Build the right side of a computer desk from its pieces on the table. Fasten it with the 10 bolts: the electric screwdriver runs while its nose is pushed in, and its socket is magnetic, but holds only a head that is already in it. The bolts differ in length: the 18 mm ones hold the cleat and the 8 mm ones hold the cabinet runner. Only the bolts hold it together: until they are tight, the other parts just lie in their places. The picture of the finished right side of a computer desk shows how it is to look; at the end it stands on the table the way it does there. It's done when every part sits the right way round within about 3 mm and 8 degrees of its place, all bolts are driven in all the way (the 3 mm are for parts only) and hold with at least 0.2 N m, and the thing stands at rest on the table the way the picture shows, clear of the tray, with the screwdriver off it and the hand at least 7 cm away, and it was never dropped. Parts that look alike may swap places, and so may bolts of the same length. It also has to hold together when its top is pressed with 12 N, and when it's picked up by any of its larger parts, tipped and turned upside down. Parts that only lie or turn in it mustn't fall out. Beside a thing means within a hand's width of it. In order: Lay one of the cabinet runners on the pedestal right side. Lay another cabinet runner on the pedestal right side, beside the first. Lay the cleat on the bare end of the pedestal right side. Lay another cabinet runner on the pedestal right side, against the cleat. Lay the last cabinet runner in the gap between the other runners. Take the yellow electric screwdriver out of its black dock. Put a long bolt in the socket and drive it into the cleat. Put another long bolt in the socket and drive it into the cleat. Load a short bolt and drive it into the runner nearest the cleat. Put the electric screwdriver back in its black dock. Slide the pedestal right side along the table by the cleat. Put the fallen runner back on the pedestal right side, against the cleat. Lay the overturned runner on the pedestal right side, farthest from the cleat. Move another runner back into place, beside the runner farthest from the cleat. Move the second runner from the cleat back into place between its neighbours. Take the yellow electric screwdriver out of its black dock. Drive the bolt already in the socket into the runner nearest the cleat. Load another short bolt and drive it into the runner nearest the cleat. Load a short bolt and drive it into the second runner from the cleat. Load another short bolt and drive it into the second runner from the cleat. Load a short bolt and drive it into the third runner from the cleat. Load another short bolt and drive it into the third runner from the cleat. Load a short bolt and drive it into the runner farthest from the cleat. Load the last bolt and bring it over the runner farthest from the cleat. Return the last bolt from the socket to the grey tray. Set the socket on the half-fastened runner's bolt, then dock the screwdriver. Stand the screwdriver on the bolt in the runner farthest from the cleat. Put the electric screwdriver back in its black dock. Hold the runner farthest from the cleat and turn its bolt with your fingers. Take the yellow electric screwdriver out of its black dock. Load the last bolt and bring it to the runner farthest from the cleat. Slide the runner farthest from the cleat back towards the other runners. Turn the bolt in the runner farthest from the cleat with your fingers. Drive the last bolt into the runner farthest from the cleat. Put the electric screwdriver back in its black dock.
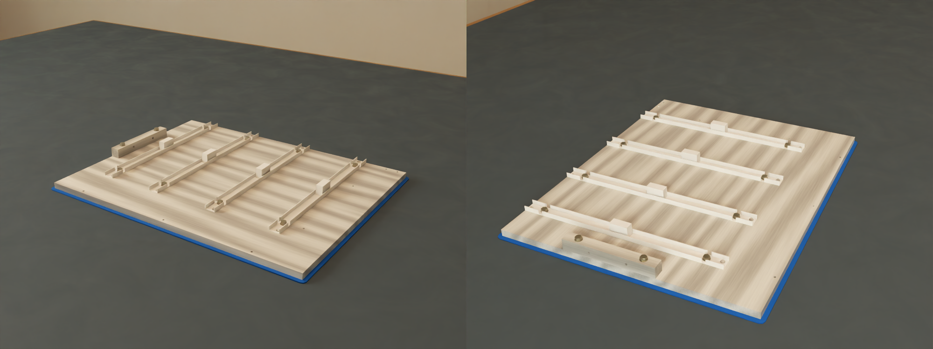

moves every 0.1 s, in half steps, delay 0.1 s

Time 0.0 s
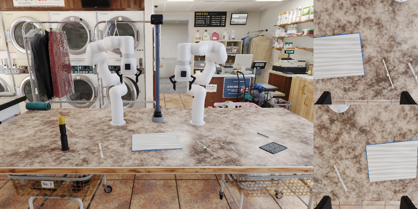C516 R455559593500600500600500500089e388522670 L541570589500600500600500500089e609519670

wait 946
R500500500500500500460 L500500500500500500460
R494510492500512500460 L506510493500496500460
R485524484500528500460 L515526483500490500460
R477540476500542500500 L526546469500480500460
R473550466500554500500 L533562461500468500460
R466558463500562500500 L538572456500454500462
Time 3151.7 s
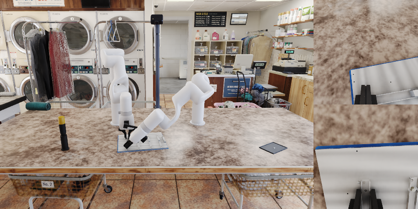C516 R449651585500600500599500511011e423516652 L453648547430571504507501600000e571561596

L500500498
L500504502
L500502500
L500504500
L502506500
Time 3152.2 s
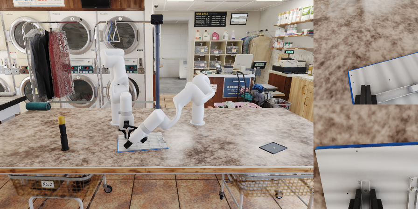C516 R449651585500600500599500511011e423516652 L453648546430571508512500599000e572564595

L501510502
L503516503
L505518503
L505520503
L505520503500490498500
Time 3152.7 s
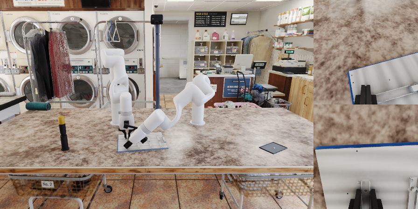C516 R449651585500600500599500511011e423516652 L453648546429570508512501599000e572564594

L505520503500476498500
L505520503501470496500
L505520503503470497500
L505522503503470497500
L505522503503470497500
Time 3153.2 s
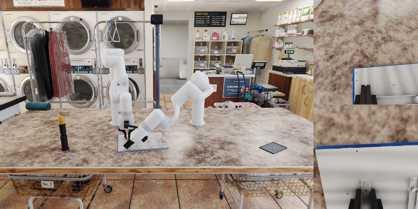C516 R449651585500600500599500511011e423516652 L453648546429570492490501599000e570560597

L505522503503470497500
L505522503501470496500
L505520503501480496500
hold
L503516503
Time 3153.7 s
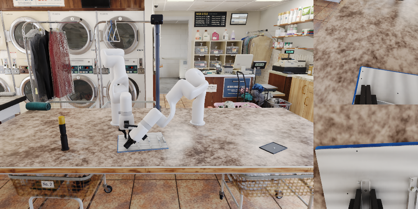C516 R449651585500600500599500511011e423516652 L453648546432570476468501595000e562554602

L501510502
L500506500
L500502500502500500507
L500500500
L500498500500500500514
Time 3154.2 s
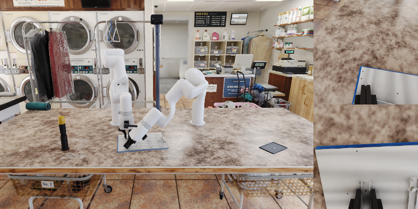C516 R449651585500600500599500511011e423516652 L453648546433570477468500595000e561554602

L500498502500510498504
L500498502500522500500
L500500498500530500500
L500498498500532500500
L500496498500532500500
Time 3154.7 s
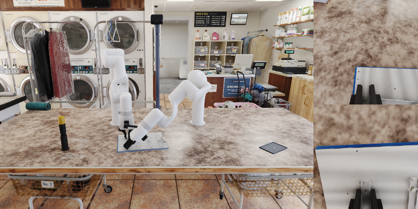C516 R449651585500600500599500511011e423516652 L453648546430571490487500599010e567557598

L502500500502530500500
L500500500501530502500
L500498498500530502500
L502500500500520500500
L500498500
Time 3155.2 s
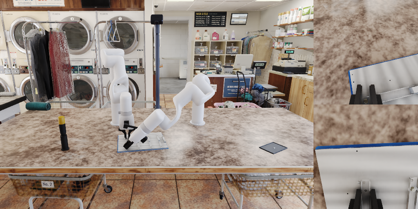C516 R449651585500600500599500511011e423516652 L453648546430571507511501599010e572563595

hold
hold
hold
hold
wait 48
L500500500500500500490
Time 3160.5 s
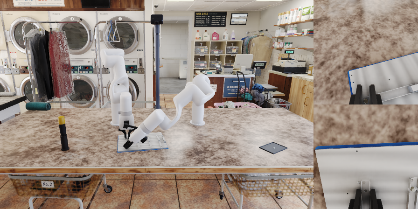C516 R449651585500600500599500511011e423516652 L453648546430571508512500599010e572564595

hold
hold
hold
hold
hold
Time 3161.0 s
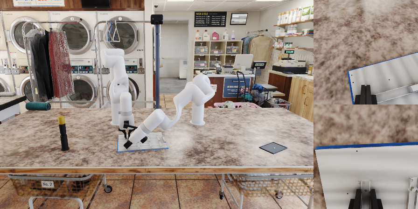C516 R449651585500600500599500511011e423516652 L453648546430571508512500599000e572564595

hold
L500502500
hold
L500504500
L500506500
L501512502
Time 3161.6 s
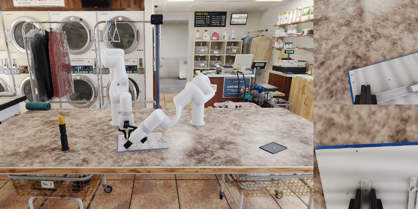C516 R449651585500600500599500511011e423516652 L453648546430571508512500599000e572564594

L503516503
L505520503
L505522505
L505522505502490499500
L505522505502478499500
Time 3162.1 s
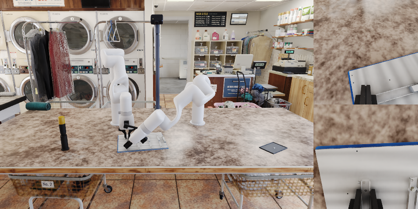C516 R449651585500600500599500511011e423516652 L453648546429570507511501599000e573565594

L505522505501472496500
L505522503503470497500
L505522503503470497500
L505522503503470497500
L505522505503468497500
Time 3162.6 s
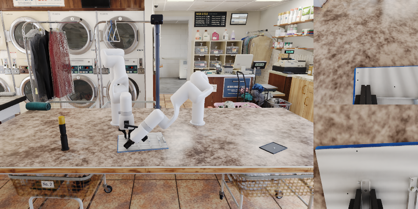C516 R449651585500600500599500511011e423516652 L453648546429570488485501599000e569559597

L505522505503470497500
L505522505503480497500
hold
L503516503
L501510502
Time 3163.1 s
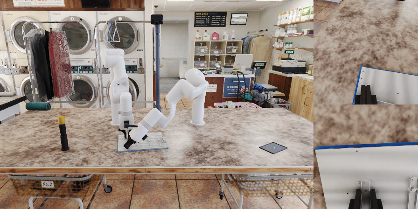C516 R449651585500600500599500511011e423516652 L453648546432570476468501595000e562554602

L500506502
L500502502500500498507
L500500502
L500498500
L500498500500510500500
